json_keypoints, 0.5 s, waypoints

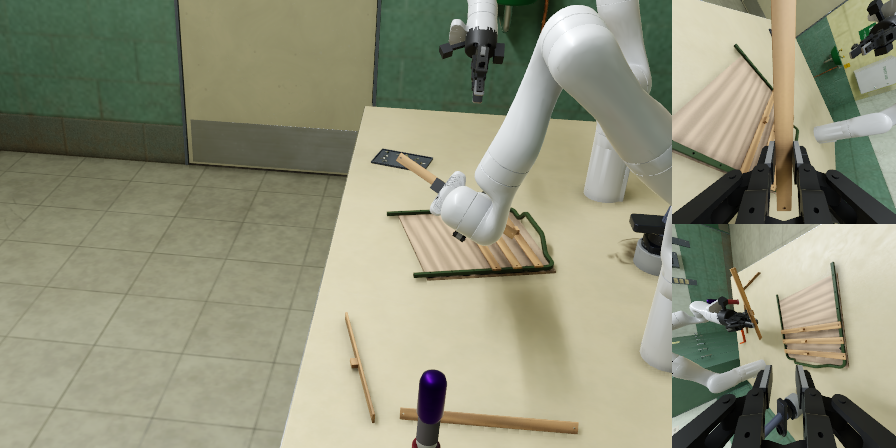R 406 -236 288, 0 77 -64, 1 -64 -77, 26. L 409 122 160, -10 -90 -43, -50 -33 80, 18. Camera 543 1535 884, 9 -87 -48, -99 -12 3
{"right": {"points": [406.2, -327.9, 364.8, 406.3, -221.2, 305.4, 406.6, -250.7, 270.1]}, "left": {"points": [420.5, 229.9, 211.5, 399.3, 115.9, 175.4, 417.9, 128.2, 145.2]}}

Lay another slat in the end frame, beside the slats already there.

{"right": {"points": [429.7, -264.1, 277.7, 430.0, -143.3, 259.7, 430.1, -158.5, 216.3]}, "left": {"points": [411.7, 184.8, 201.1, 400.9, 65.7, 187.2, 405.4, 69.2, 168.1]}}
